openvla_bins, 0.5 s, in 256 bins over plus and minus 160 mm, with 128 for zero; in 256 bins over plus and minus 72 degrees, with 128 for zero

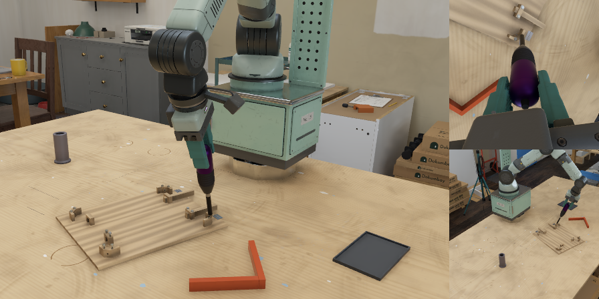R -41 10 883, 16 76 63, 21 -65 73, 34. Camera 485, 2 -95 -33

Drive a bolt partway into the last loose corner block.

129 116 128 124 128 129 0
